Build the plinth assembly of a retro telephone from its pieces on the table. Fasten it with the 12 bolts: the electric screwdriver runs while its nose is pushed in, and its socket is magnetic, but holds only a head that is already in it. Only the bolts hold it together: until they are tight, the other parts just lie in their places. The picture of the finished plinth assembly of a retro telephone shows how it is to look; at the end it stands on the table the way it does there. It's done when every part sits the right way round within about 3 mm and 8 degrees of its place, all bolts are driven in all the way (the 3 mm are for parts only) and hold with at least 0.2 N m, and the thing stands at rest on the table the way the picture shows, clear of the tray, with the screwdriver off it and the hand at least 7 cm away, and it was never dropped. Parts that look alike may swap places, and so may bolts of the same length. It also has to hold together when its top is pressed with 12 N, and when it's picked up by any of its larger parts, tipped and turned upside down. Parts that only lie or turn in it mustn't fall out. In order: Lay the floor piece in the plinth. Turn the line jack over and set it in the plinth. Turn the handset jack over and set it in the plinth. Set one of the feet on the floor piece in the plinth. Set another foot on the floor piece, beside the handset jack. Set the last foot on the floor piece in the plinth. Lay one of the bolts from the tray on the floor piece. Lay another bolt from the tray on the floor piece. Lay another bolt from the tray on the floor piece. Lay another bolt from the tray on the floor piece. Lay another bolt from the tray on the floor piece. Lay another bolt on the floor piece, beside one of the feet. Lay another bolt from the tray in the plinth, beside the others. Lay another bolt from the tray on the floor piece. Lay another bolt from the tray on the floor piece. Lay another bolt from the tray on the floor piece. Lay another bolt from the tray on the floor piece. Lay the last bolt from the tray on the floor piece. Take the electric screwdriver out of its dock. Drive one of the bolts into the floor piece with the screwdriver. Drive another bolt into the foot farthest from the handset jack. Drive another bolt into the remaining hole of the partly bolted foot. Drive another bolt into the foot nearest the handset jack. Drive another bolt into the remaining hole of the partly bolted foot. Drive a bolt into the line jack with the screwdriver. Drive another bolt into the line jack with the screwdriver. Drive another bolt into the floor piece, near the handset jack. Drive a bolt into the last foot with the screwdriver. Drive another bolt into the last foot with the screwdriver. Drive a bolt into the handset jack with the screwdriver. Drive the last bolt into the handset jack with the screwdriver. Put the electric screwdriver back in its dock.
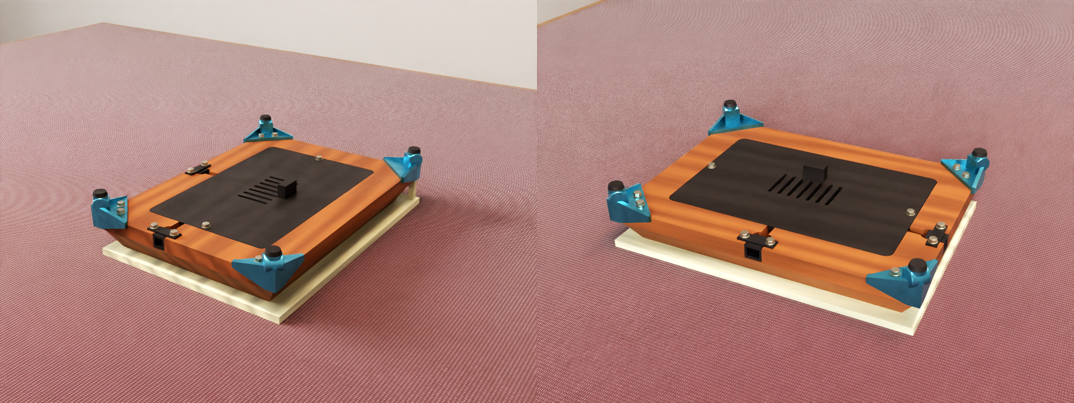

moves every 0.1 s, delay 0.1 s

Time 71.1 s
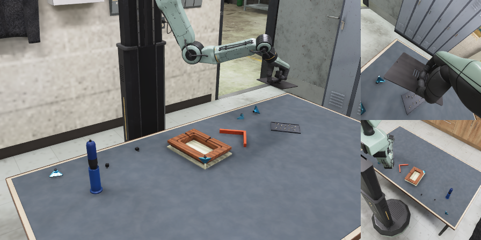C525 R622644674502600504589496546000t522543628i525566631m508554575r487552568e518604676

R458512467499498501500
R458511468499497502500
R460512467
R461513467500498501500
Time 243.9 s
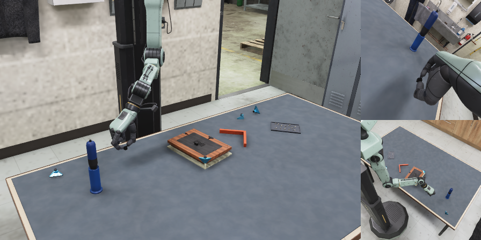C525 R444682575500600494433496426009t522536628i524575630m508553578r487551569e468614689

R513497509499481500500
R513498509499481500500
R513498509500482499500
R513498509500482499500
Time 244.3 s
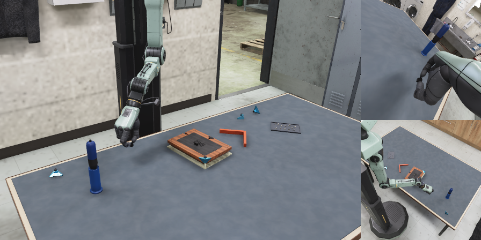C525 R450681580502600494456495410009t522536628i524575630m508553578r487551569e469614696

R513498509500482500500
R513498509500482500500
R513497509500481499500
R514498509501481499500
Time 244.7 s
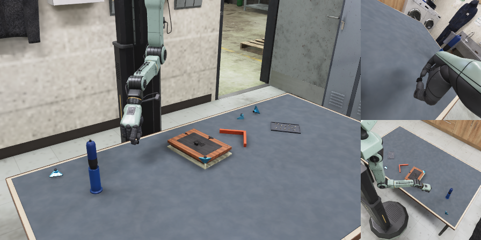C525 R456680584504600494483495402009t522536628i524575630m508553578r487551569e470614701

R513499509500482499500
R513499509500482499500
R514499509500482500500
R514499509501482500500
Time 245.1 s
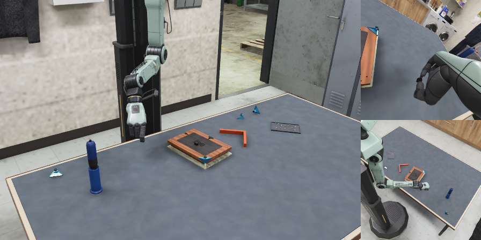C525 R462679588505600496511495401009t522536628i524575630m508553578r487551569e471614703

R514499509501481499500i501496499
R514499509500481499500
R514500509500482500500
R514499509501482500500
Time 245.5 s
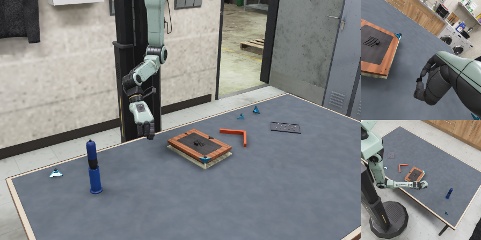C525 R469679593506600497539495408009t522536628i524575631m508553578r487551569e471614702

R515499509501481499500
R515499510501481499500
R514499510501482499500
R513499510501482500500
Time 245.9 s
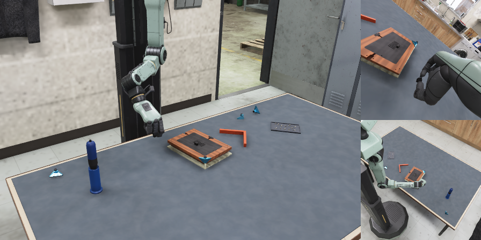C525 R475678597506600500563496423009t522536628i524575631m508553578r487551569e470614700

R513500510500482500500
R514500510500482499500
R514500510501482499500
R514500509501481500500
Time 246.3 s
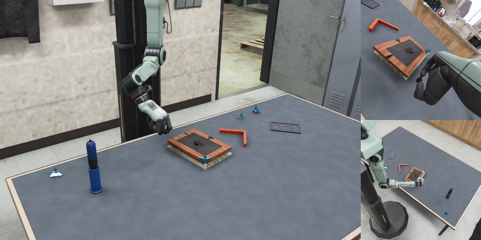C525 R481678602506600501582495443009t522536628i524575631m508553578r487551569e469614697

R514499509501481500500
R515499510501482500500
R515499509501482500500
R514500509500482499500
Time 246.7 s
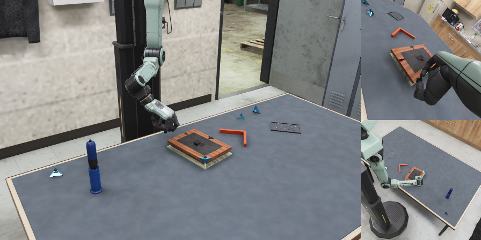C525 R487678607505600503595496468009t522536628i524575631m508553578r487551569e469614693

R514501509500482499500
R514501509501482500500
R514500509501482500500
R514501510501482500500
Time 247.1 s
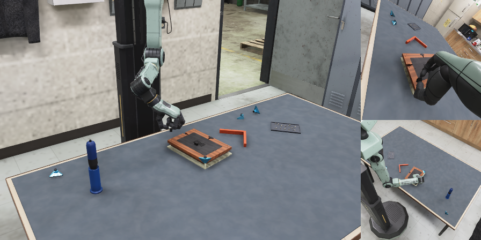C525 R493678611504600505600496496009t522536628i524575631m508553578r487551569e468614688

R514501510500482499500
R515501509500481499500
R515501510501481500500
R515501510501482500500
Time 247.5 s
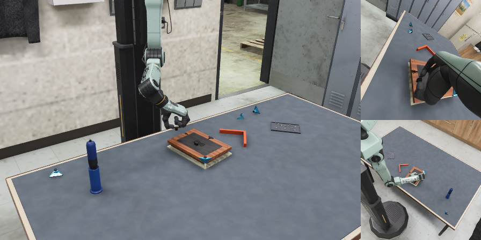C525 R499679615503600506597496525009t522536628i524575631m508553578r487551569e469613684

R514501509500482500500
R514502509500482500500
R514503510501482499500
R512504509501484499500
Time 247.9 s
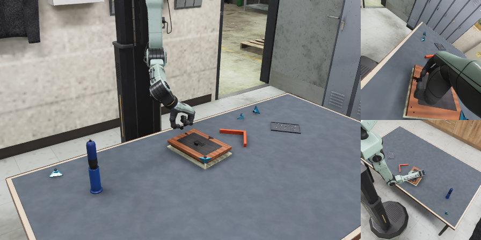C525 R506679619501600506586496551009t522536628i524575631m508553578r487551569e471612680

R509505508500488500500
R506503505500492500500
hold
hold
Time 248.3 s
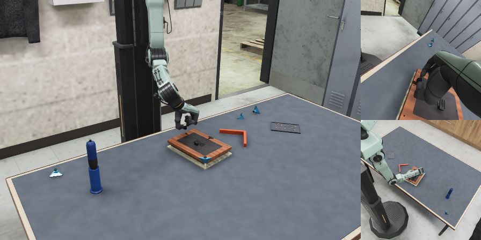C525 R509681622500600507577496564009t522536628i524575631m508553578r487551569e473612677

R500500500
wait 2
Ri500496498
hold
Rt501502499
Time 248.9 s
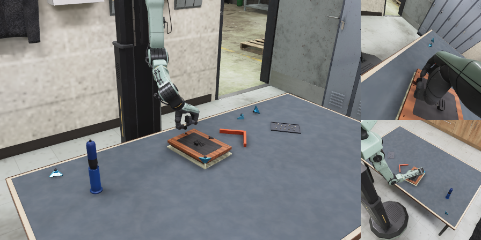C525 R509681622500600507577496564009t522536628i524575631m508553578r487551569e474612677

hold
hold
Rt500502499
hold
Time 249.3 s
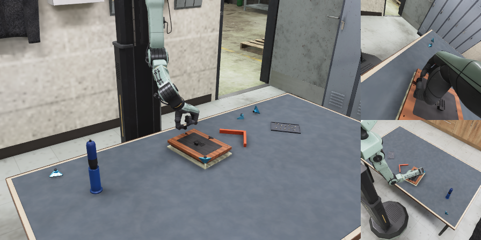C525 R509681622500600507577496564009t523536629i524575630m508553578r487551569e474612677

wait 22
R500501501499500501500t499502499
R501503502497500502500
R501506503495499503500
R501507504494499503500
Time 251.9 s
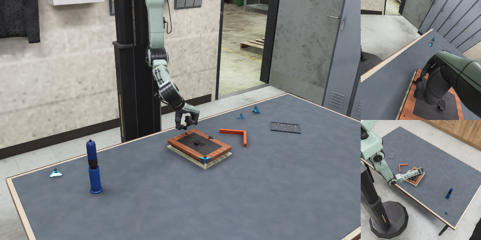C525 R509682622498600505577498564009t522536629i524575630m508553578r487551569e473612679

R501507504494500504500
R501506503494500504500
R500505502494500503500
R500504501496500503500
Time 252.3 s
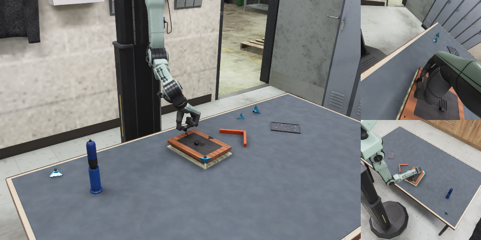C525 R509685624492600496576508564009t522536629i524575630m508553578r487551569e473613684

R500503501497500503500
R501503501497500503500
R501503501497500503500
R501502501497500502500
